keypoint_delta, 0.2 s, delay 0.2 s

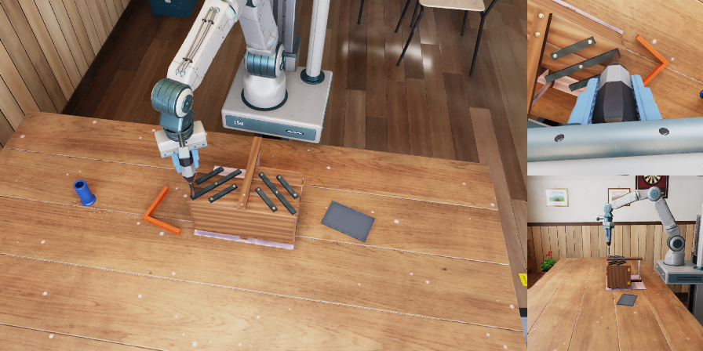R -190 849 677, 0 100 0, -94 0 -34, 34. Base. Camera 1937, 0 80 60, 100 0 0

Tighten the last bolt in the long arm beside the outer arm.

R500506500490499497509499504 B500500500
